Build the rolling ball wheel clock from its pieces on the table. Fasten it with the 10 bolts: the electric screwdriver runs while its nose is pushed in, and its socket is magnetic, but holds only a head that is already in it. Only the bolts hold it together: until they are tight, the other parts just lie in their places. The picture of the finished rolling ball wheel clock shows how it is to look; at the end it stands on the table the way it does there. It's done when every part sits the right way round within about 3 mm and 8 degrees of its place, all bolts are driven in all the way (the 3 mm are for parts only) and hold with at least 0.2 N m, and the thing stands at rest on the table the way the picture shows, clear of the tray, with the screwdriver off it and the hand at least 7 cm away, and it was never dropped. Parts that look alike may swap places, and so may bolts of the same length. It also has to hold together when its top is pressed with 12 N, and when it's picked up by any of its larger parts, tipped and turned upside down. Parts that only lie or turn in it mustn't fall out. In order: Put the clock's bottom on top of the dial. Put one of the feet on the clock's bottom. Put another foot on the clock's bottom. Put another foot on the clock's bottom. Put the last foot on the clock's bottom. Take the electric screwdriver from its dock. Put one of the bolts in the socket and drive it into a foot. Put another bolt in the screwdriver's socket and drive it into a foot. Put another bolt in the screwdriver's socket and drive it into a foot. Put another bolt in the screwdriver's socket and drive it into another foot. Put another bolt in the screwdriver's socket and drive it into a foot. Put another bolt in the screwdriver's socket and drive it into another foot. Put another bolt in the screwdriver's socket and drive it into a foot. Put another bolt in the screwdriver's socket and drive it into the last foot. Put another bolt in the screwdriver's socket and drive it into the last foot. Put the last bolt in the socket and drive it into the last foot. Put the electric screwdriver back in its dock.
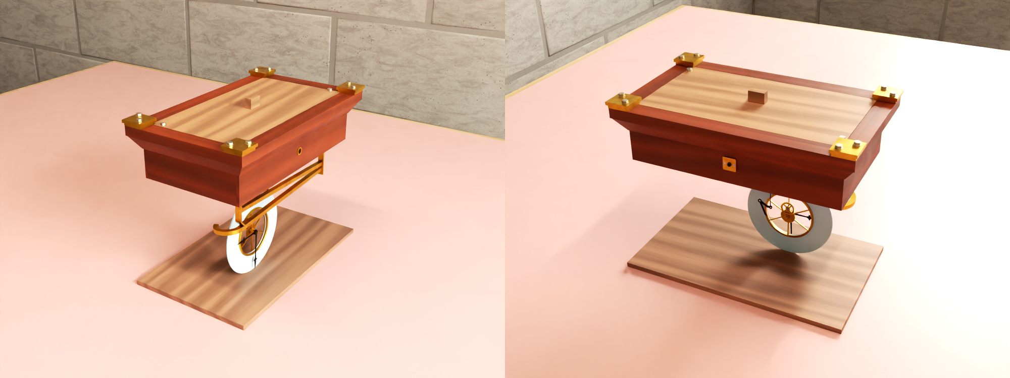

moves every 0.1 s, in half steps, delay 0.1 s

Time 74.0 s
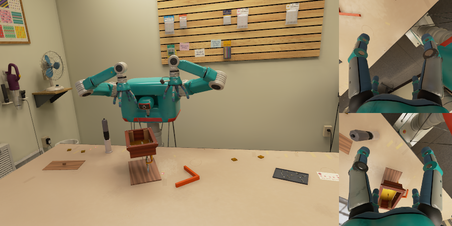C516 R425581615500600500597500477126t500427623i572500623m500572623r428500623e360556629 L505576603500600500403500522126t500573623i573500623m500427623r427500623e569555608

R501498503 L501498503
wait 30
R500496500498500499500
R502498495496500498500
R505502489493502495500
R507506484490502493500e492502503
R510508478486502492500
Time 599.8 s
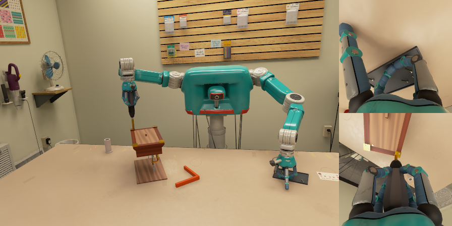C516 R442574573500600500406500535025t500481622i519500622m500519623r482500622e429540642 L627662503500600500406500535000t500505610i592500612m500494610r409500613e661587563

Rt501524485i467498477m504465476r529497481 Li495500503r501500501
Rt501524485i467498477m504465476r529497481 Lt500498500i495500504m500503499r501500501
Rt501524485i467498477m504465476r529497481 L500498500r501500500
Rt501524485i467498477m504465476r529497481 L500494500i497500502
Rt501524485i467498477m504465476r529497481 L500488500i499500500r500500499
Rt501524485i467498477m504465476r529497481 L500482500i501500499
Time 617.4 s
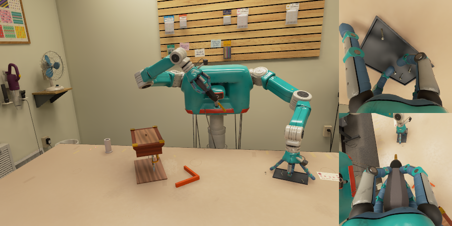C516 R542556545561579490423555468025t500481622i519500622m500519623r482500622e460544594 L636660508500600500439500421011t500512611i594500611m500488611r411500614e673584567

Rt501524485i468499478m503464474r530498480 L498464519
Rt501525485i468499478m503464474r530498480 L499460522
Rt501525485i468499478m503464474r530498480 L497464521e524492506
Rt501524485i468499478m503464473r530498480 L496474518
Rt501524485i468499478m503464473r530498480 L499486513
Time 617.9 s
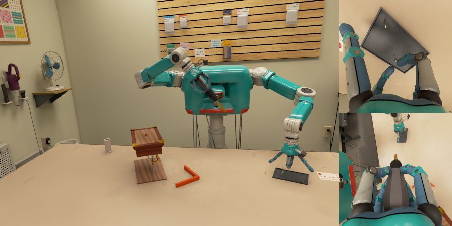C516 R542556545561579490423555468025t500481622i519500622m500519623r482500622e461545593 L635651513500600499439500421011t500512611i594500611m500488611r411500614e680581569

Rt501524485i468499478m503464473r530498480 L499492506
Rt501524485i468499478m503464474r530498480
Rt501524485i468499478m503464474r530498480
Ri468499478m503464474r530498480
Rt501525485i468499478m503464473r530499480
Rt501525485i468499478m503464473r530499480
Rt501524485i468499478m503464473r530499480
Rt501524485i468499478m503464473r530499480
Rt501524485i468499478m503464473r530499480
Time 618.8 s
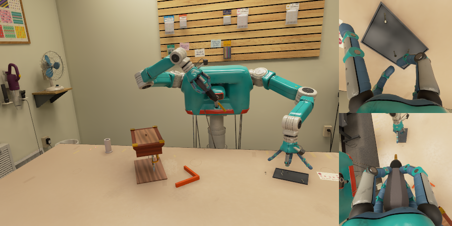C516 R542556545561579490423555468025t500481622i519500622m500519623r482500622e461544593 L635650514500600500439500421011t500512611i594500611m500488611r411500614e680580569

Rt501524485i468499478m503464473r530499480
Rt501524485i468499478m503464473r530499480
Rt501524485i468499478m503464473r530499480
Rt501524485i468499478m503464473r530499480
Rt501524485i468499478m503464473r530499480
Rt501524485i468499478m503464473r530499480
Rt501524485i468499478m503464473r530499480
Rt501524485i468499478m503464473r530499480
Rt501524485i468499478m503464473r530499480
Rt501524485i468499478m503464473r530499480
Rt501524485i468499478m503464473r530499480
Rt501524485i468499478m503464473r530499480
Rt501524485i468499478m503464473r530499480
Rt501524485i468499478m503464473r530499480
Rt501524485i468499478m503464473r530499480
Rt501524485i468499478m503464473r530499480
Rt501524485i468499478m503464473r530499479
Rt501524485i468499478m503464473r530499479
Rt501524485i468499478m503464473r530499479
Rt501524485i468499478m503464473r530499480
Rt501524485i468499478m503464473r530499480 L500496500500502500500i502500498m500501500r493500494
Rt501524485i468499478m503464473r530499480 L502496496500508500500t500499500i501500499m500503499r495500496
Rt501524485i468499478m503464473r530499480 L506498492500518500500i499500500r496500497
Rt501524485i468499478m503464473r530499480 L514498484500532500500i499500501r499500499
Rt501524485i468499478m503464473r530499480 L519498476500544500500i502500498m500499501r497500497
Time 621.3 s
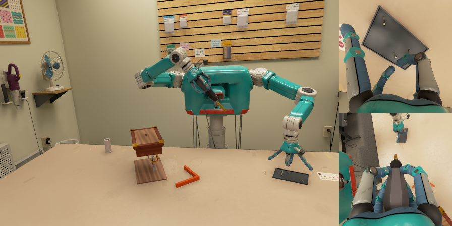C516 R542556545561579490423555468025t500481622i519500622m500519623r482500622e461544593 L636650512500600500431500427008t500512611i592500612m500490610r407500611e679580568

Rt501524485i468499478m503464473r530499480 L520498469500552500500i505500496
Rt501524485i468499478m503464473r530499480 L522498466499560502500i505500495
Rt501524485i468499478m503464473r530499480 L525498463497564501500i503500497
Rt501524485i468499478m503464473r530499480 L525500463498562499500i503500497
Rt501524485i468499478m503464473r530499480 L523498468500556500500
